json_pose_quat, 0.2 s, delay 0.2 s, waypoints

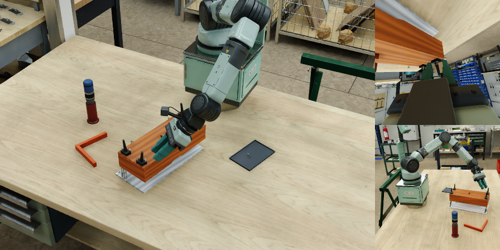R 588 47 156, 44 -54 -72, 76 65 -2, 26. Camera 1664 733 1239, -70 -38 -61, -47 88 0
{"arm": {"position": [0.588, 0.047, 0.156], "rotation": [0.336, 0.385, 0.843, -0.168], "gripper": 0.026}}

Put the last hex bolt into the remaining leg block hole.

{"arm": {"position": [0.566, 0.081, 0.158], "rotation": [0.359, 0.261, 0.888, -0.119], "gripper": 0.028}}
